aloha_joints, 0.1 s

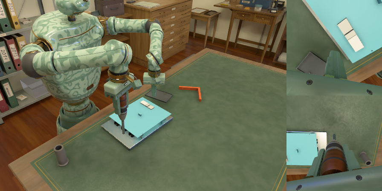R joints 121 36 -98 65 -121 124 -14, 616 -291 288, 1 0 -100, 0 -100 0, 38. L joints 108 23 -108 89 -110 88 -24, 540 96 96, 0 -1 -100, -89 -45 0, 0. Torso joints 241. Base. Camera 1011 -790 775, -43 70 -57, 86 52 -1
[1.884, 0.398, -1.888, 1.559, -1.923, 1.532, -0.423, 0.00, 2.110, 0.628, -1.703, 1.128, -2.111, 2.156, -0.249, 0.34, 0.241, 0.000, 0.000, 0.000]

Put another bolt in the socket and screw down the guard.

[1.868, 0.458, -1.874, 1.594, -1.957, 1.545, -0.141, 0.00, 2.113, 0.627, -1.704, 1.129, -2.111, 2.158, -0.250, 0.25, 0.241, 0.000, 0.000, 0.000]
